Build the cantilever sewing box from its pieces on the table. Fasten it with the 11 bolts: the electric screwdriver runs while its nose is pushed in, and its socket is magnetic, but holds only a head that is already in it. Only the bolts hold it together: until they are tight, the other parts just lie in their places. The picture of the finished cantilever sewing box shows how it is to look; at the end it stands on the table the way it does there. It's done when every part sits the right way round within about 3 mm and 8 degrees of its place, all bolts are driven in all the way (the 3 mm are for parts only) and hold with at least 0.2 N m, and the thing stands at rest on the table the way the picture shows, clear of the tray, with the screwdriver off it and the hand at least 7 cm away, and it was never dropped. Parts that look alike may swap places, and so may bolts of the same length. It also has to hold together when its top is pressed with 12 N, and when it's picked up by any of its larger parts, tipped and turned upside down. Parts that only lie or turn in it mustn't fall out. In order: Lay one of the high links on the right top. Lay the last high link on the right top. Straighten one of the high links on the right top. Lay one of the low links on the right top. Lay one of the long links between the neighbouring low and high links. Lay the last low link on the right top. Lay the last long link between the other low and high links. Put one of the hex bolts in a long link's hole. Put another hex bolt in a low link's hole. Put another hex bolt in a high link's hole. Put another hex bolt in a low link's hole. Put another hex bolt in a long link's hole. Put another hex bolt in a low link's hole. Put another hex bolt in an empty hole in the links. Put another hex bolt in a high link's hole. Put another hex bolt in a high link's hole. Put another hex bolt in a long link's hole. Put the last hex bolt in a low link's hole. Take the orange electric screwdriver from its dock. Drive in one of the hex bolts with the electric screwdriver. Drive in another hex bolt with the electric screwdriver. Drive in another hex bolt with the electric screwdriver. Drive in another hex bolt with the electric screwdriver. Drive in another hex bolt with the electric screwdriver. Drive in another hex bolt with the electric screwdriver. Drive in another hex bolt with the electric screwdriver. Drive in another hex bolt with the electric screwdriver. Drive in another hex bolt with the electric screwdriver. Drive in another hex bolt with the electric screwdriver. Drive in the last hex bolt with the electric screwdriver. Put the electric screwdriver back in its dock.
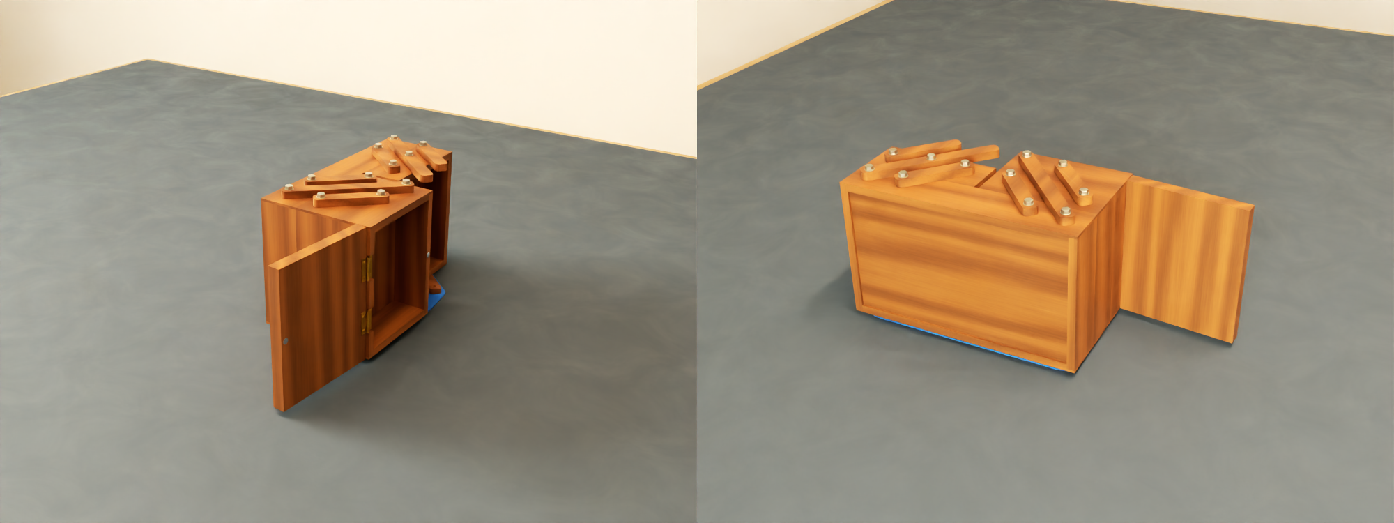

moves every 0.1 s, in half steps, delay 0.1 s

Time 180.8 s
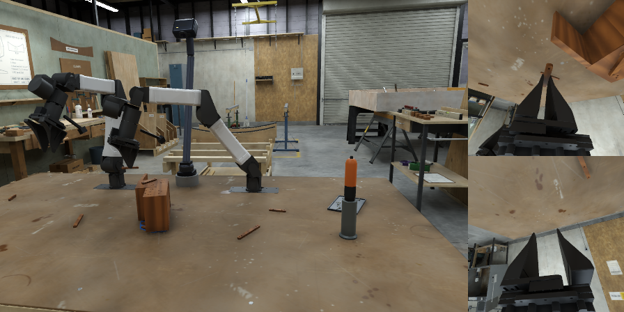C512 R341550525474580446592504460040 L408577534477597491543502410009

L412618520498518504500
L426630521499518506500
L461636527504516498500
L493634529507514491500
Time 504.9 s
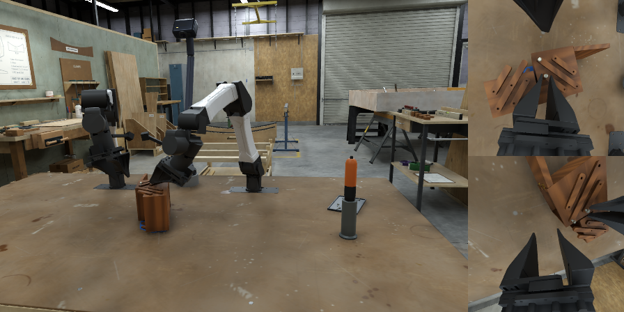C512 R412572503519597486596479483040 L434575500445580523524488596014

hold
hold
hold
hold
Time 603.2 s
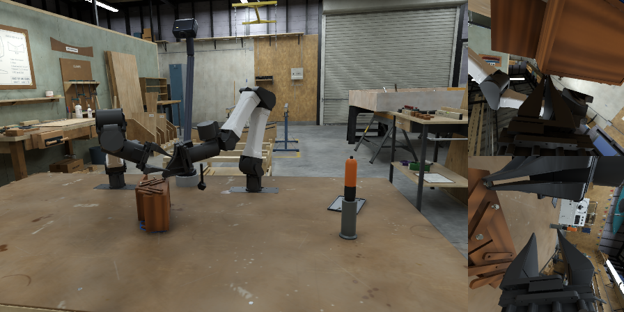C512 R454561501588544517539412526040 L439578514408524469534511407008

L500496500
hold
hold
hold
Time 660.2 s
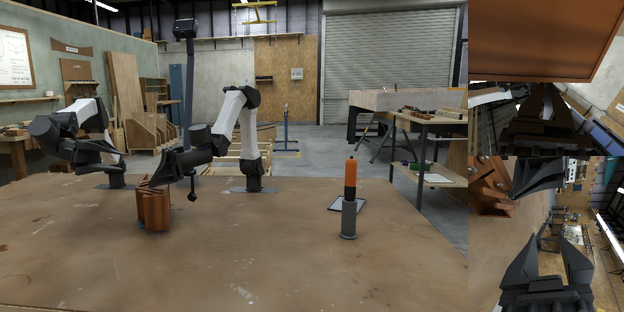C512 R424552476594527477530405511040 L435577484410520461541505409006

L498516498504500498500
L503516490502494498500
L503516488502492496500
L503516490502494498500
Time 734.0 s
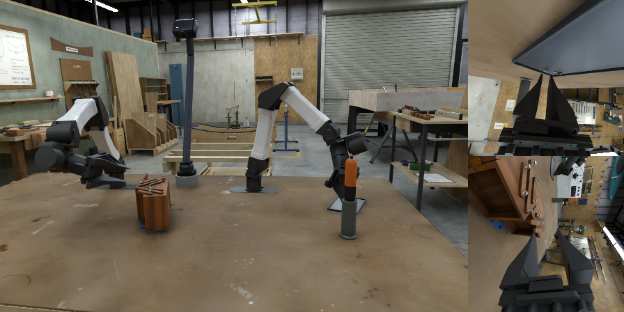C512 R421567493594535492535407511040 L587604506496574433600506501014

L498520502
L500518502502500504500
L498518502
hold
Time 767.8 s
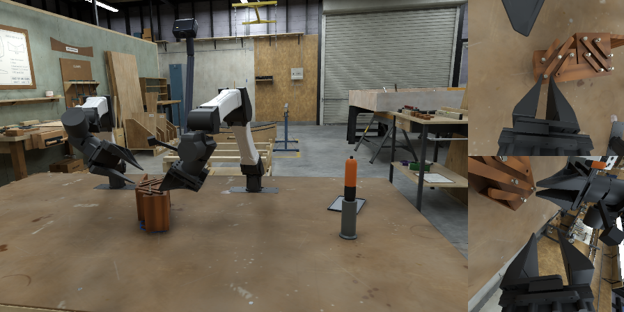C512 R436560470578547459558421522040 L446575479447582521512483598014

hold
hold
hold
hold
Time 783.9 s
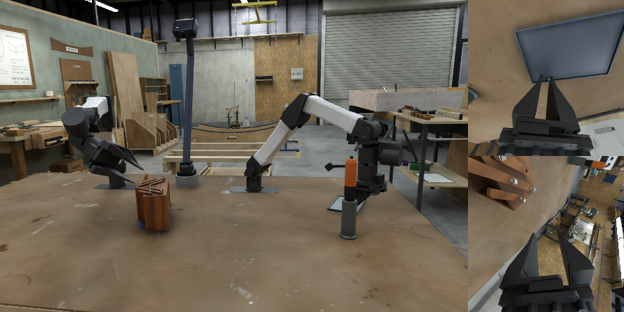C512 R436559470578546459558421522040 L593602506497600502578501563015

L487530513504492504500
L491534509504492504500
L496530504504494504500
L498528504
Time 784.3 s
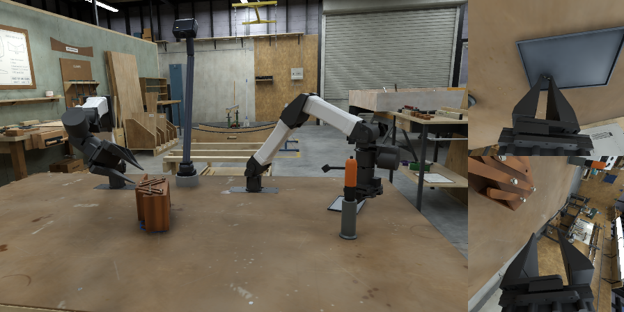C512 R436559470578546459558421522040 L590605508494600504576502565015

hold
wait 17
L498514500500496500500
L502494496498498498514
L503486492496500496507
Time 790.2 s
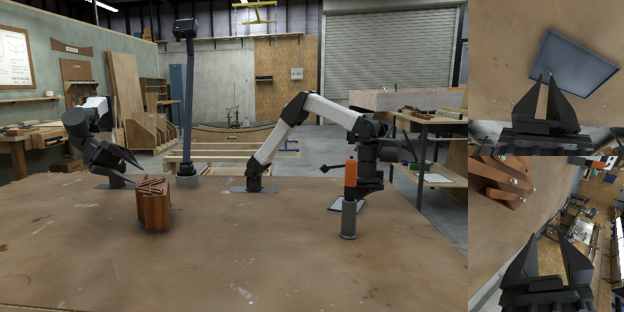C512 R436559470578546459558421522040 L591601507496600502517498599016

L520488504501386488500
L520488502501402488500
L518490502499424488500
L516492503499442490500
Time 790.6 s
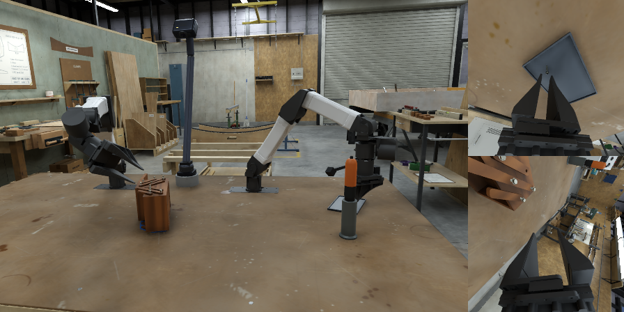C512 R436559470578546459558421522040 L592601508497600503469496595016

L512492503499458490500
L512494505
L508506505501480494500
L503520508504488500500
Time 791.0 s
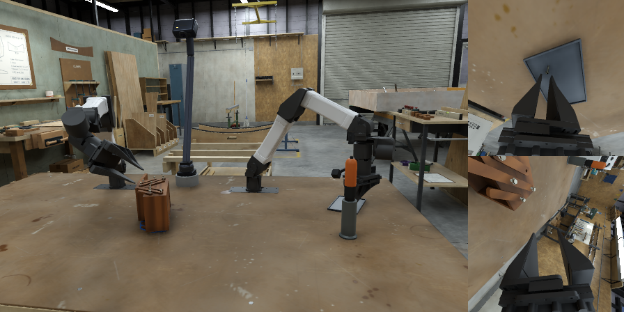C512 R436559470578546459558421522040 L592603509497600503453496588016

L503524508
hold
L503520508504494500500
hold
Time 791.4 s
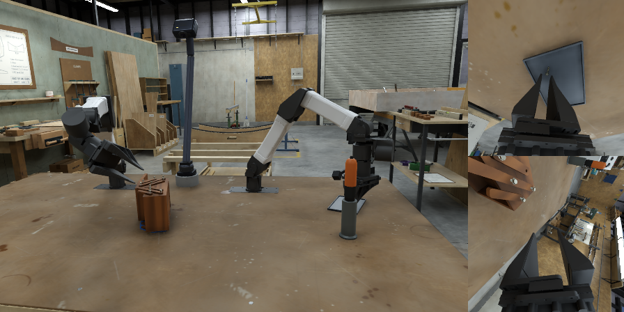C512 R436559470578546459558421522040 L592604509497600504451496587016

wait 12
L499516506502498504500
L494516499499504506500
L490514495497506508500
hold
hold
L492516497
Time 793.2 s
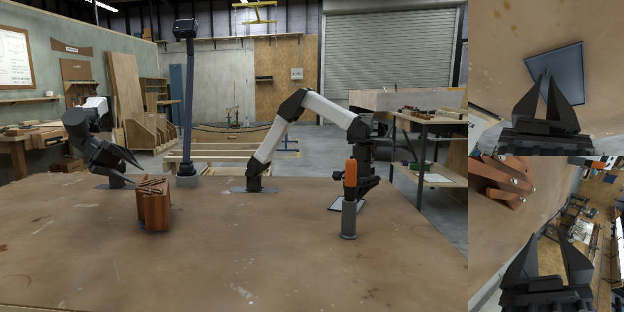C512 R436559470578546459558421522040 L592604508497600503451496587016

L492518499
hold
L494520501501502506500
L496522504503502506500
L495524506503500506500
L495526506
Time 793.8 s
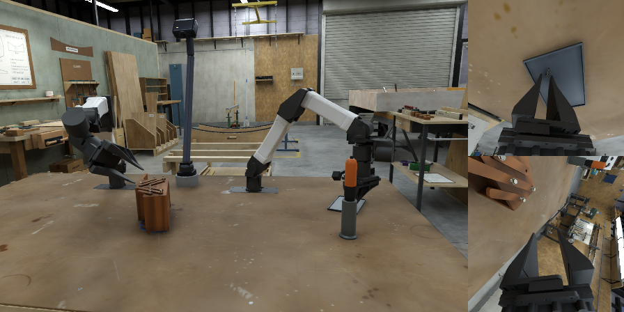C512 R436559470578546459558421522040 L591605508496600503451495587016

L496524504503500506500
L494524503
hold
L494524503503500506500
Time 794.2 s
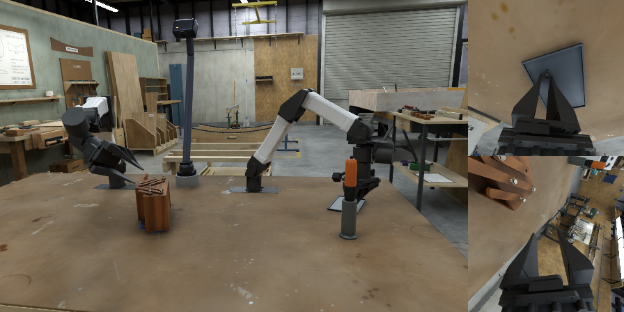C512 R436559470578546459558421522040 L591605508495600503451495587016

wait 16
L496514502502500504500
L500504500500500502500
L500498500500500500484
hold
L502498498
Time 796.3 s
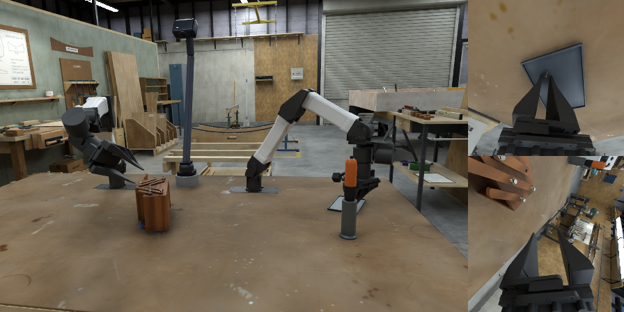C512 R436559470578546459558421522040 L591605509495600504451494587006

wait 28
R507500495503498492500 L502494498498500498500
R520474506511484471500 L504484496496500496500
R530454519521472452500 L507472495495500493500
R536450523530462440500 L507466495493500491500
R532458521534458441500 L505462494
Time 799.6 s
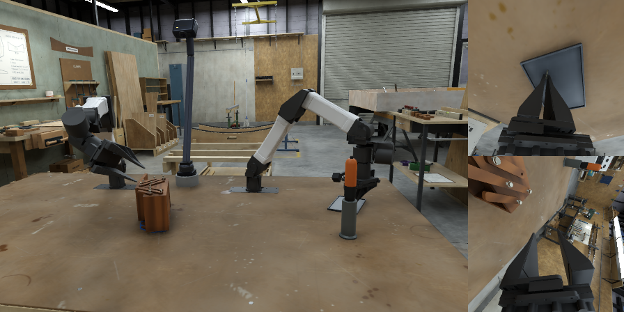C512 R438557471584541464550416521040 L591605509495600504451494587006

R521474514533462451500 L494456495495506491500
R517488510528466460500 L483452492493514493500
R525494512521470472500 L472446481485522489500
R529496515512476481500 L454440472479532484500
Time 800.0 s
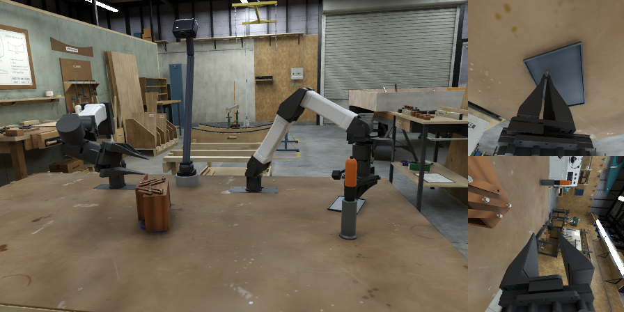C512 R442554472595525482528405516040 L591602508498600502452497588006

R527494513 L423434465474544481500
L395430458468556477500
L373434458462568472500
R514498503501492494500 L357442461460576472500
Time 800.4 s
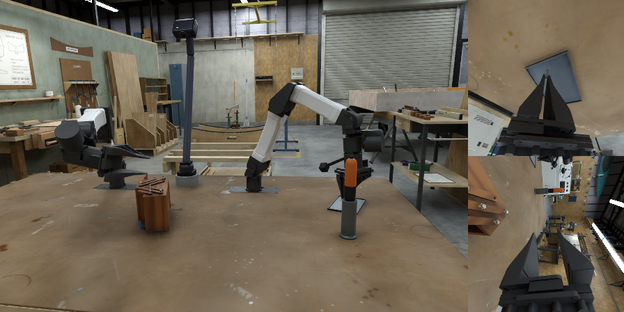C512 R444553474597521488523404514040 L581595505504600494468507594006

L351452464459584470500
L349458464457590468500
L351462462455596466500
L351462460451600465500
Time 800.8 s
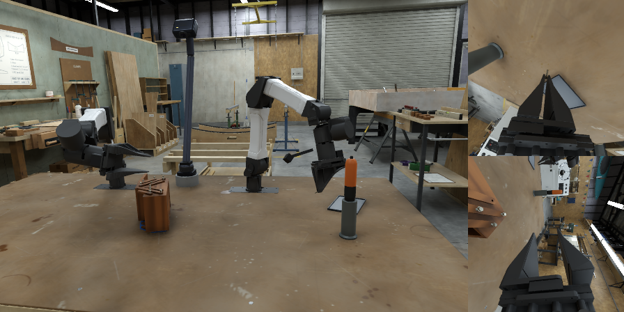C512 R444552474597521489522404514040 L558589501511596476506524597006

L351460458449604465500
L347460456445608465500
L345458455441610464500
L344454453437612464500
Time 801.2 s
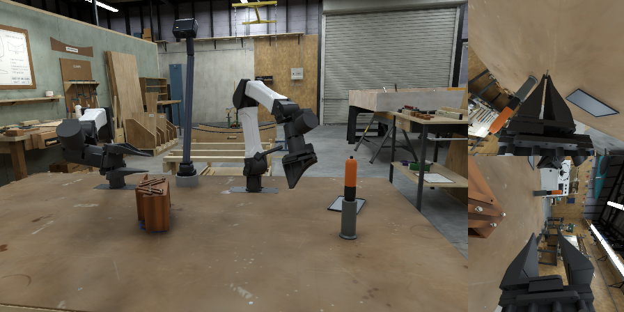C512 R444552474597520489522403514040 L533583497505586448558540572006

L343450455433612464500
L339446455429612465500
L337444455427608467500
L335446459424604471500
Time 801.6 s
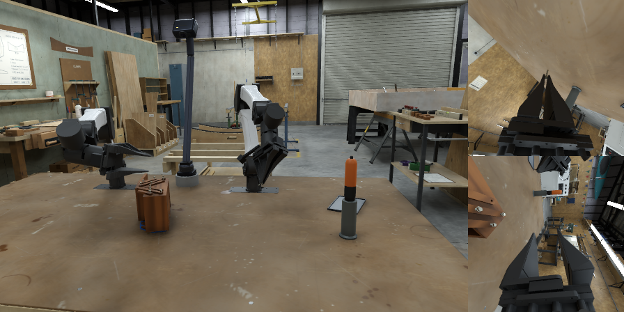C512 R444552474597520489522403514040 L513578493487571431586543528006

L333452460426600475500
L331458462426596479500
L328456466425590483500
L328450466423584487500
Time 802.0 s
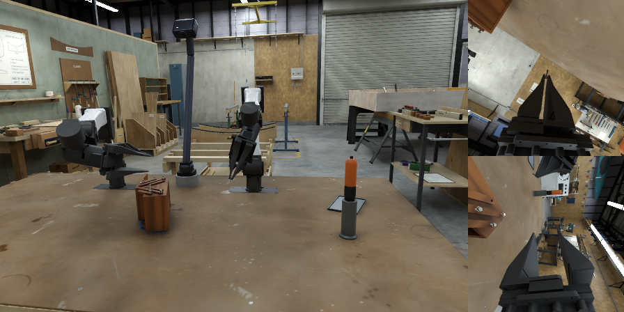C512 R444552474597520489522403514040 L487573489456550425589533469006

L327438464423578491500
L329430462424570495500
L331438464430564499500
L338454469438556502500
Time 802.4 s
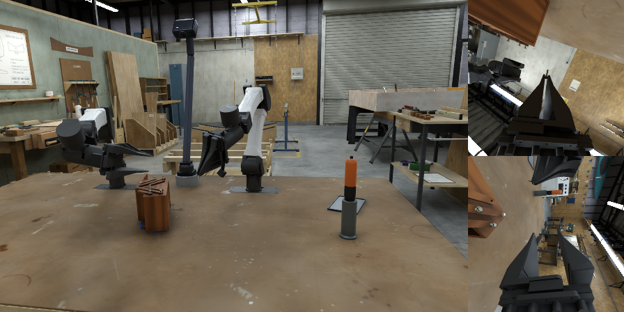C512 R444552474597520489522403514040 L466569487435534432575519437006

L356464471447546505500
L380480475457536504500
L415508486472526503500
L446528497482518500500
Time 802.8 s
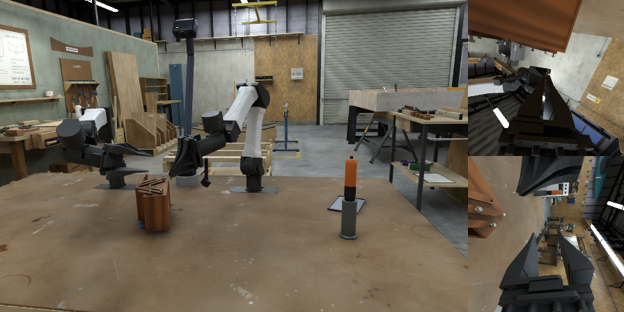C512 R445552474597520489522403514040 L447570485422524443560507420006

L470532501490512499500
L484528504
L491526509
L495526510498506498500
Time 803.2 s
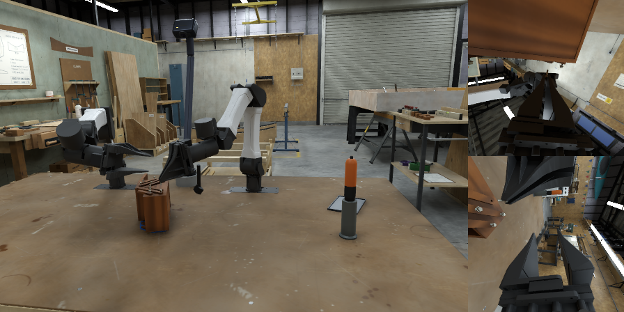C512 R444552474597520489522403514040 L443574484419522445557504418006

L495522510
hold
hold
hold
hold
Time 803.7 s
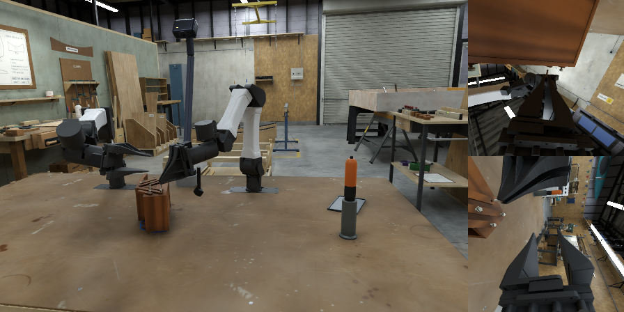C512 R445552474597520489522403515040 L443575484419522446556503417006

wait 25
L498516504500502498500
L498518500504500498500
L498520500
L498522498504500496500
L500520496504498496500
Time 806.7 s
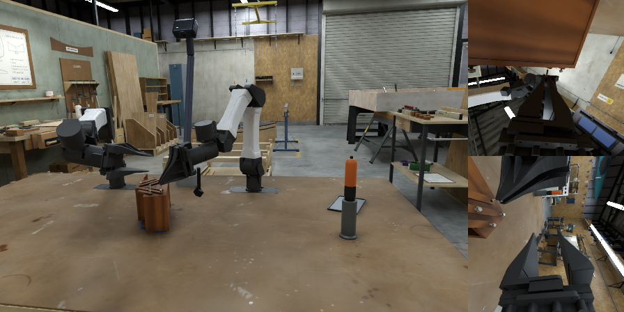C512 R445552474597520489522403515040 L443576484419523446556504418006

L503518492502496496500
L500514498502498498500
L493512505504504500500
L491512509504508500500
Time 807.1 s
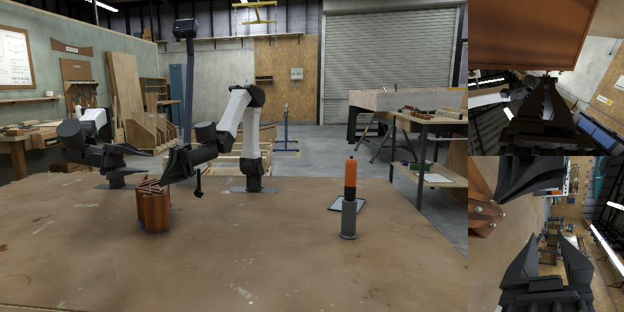C512 R445552474597520489522403515040 L443577484419524446557504418006

hold
L498512502502502498500
L505512494502496498500
L505514490502494496500
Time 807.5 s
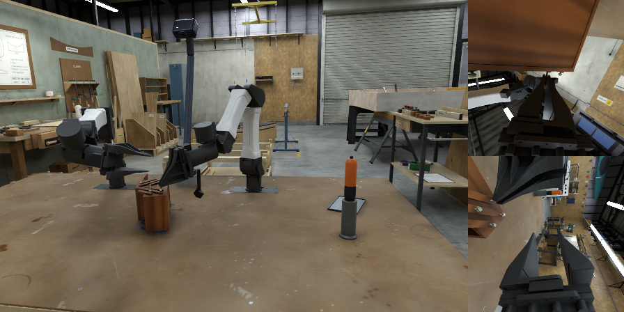C512 R445552474597520489522403515040 L443577484419524446556504418006

hold
L500514496502498498500
L493512505504506500500
L493514507504506498500
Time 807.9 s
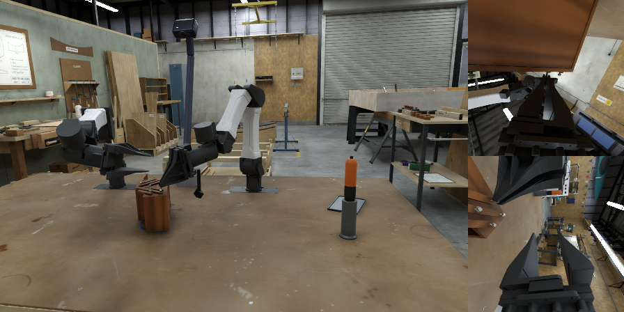C512 R445552474597520489522403515040 L443577484420524445557504418006

L497518506506502499500
L500518504
L500518502506500497500
hold
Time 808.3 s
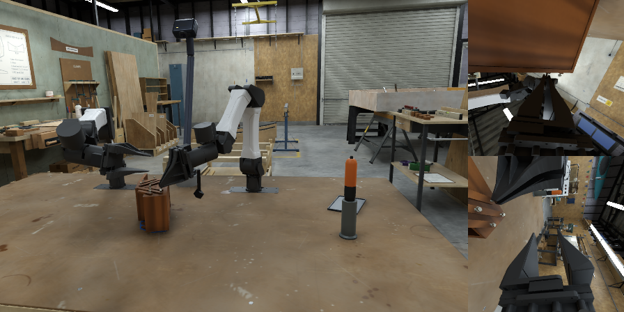C512 R445552474597520489522403515040 L443578484419525446557504418006

L500518502
hold
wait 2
L500516502
L500506500502500498500
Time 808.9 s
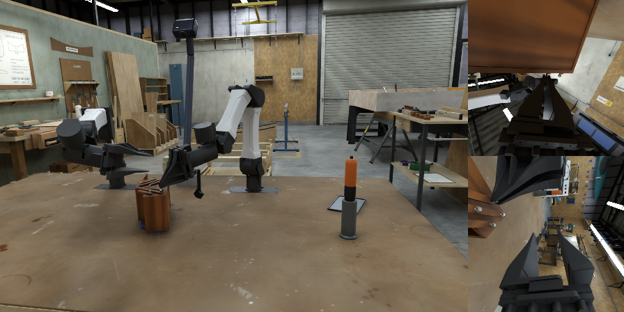C512 R445552474597520489522403515040 L443578484420525446557504418006

L498496500500500500514
L498494500498500502508
hold
hold
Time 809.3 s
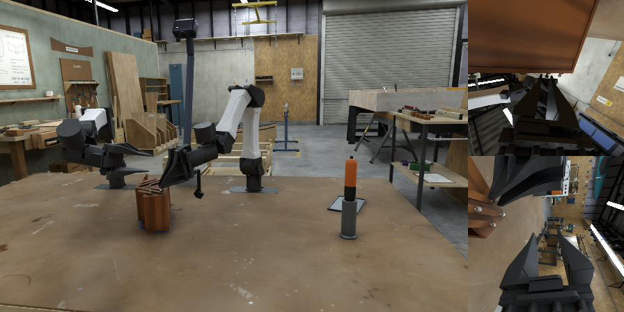C512 R445552474597520489522403515040 L443578484419525446557504418014

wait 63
L498486500
L498474500494500503500
L498466500491500505500
L498458500
L500456500
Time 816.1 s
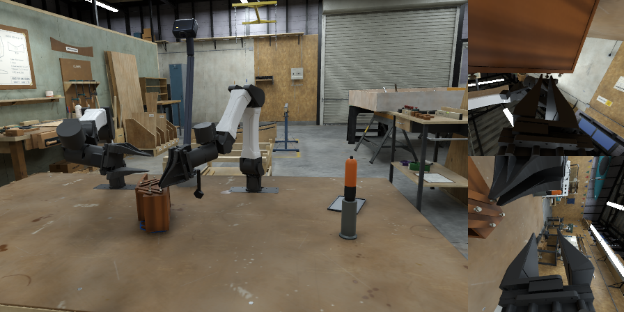C512 R445552474597520489522404515040 L443577484419524446557504418014

L504458500496496502500
L522466498502490498500
L549474496506482497500
L581474489506472497500
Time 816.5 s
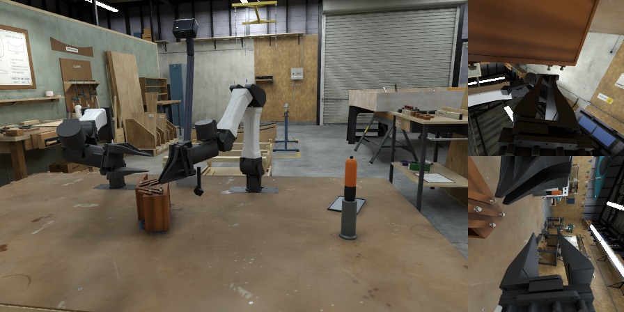C512 R445552474597520490522404515040 L444574485420523444558504419014

L612468484504462500500
L640474481502454500538
L660494487504448500500
L666512491508444499500
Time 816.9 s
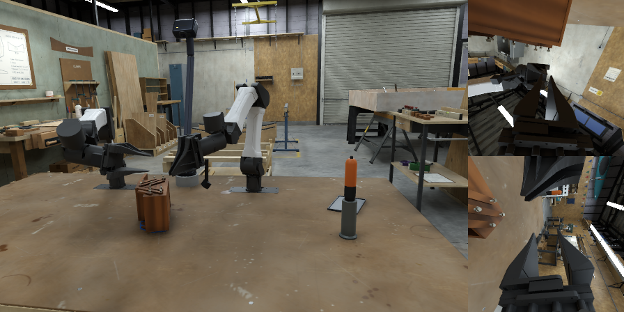C512 R445552474597520490522404515040 L457567481429520433569502428031

L671522494508440499500
L671522494506438501500
L671514492500436502500
L671510492498434504500
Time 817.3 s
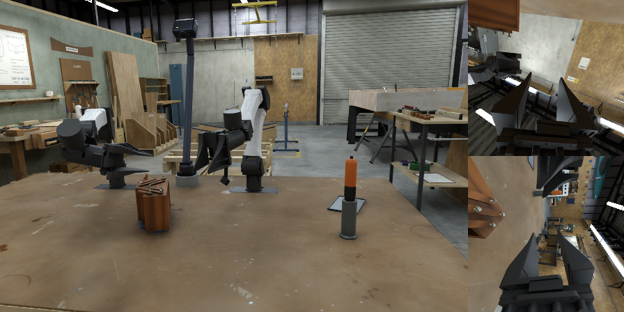C512 R445552474597520490522404515040 L480567479449520416586501448052

L670508492496434504500
L668510491498434502500
L668514490498434502500
L668514490496434502500
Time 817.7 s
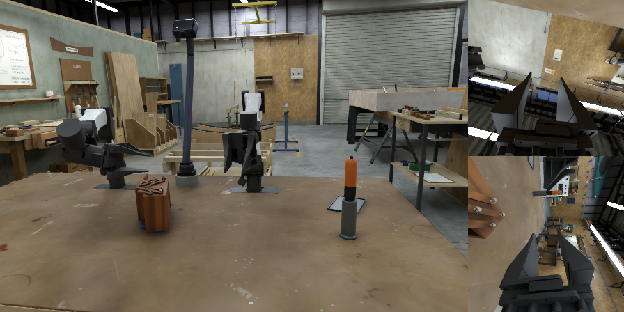C512 R445552474597520490522404515040 L504568477476518405597501476052

L670512492494434501500
L670502490492436501500
L674488484488436501500
L675480480486440501500
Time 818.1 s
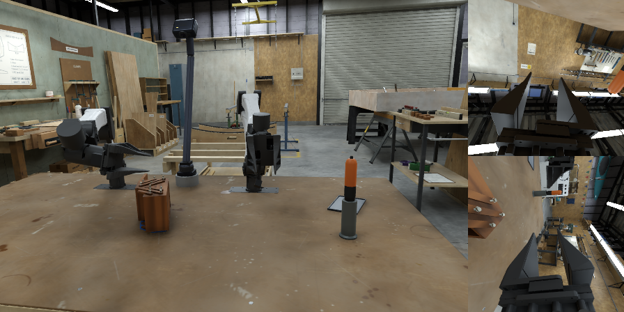C512 R445552474597520490522404515040 L527569476506517402600500506052

L675478476484442501500
L667474471484446499500
L660472465484452499500
L644476463486458499500
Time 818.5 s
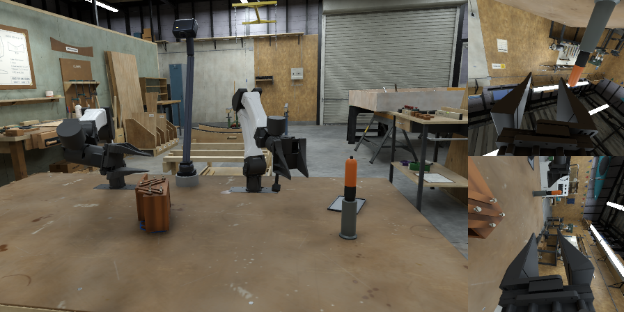C512 R445552474597520490522404515040 L554572474534517408594500535052

L624484461488466499500
L600488461490476499500
L576490461492482499500
L554488463492490501500
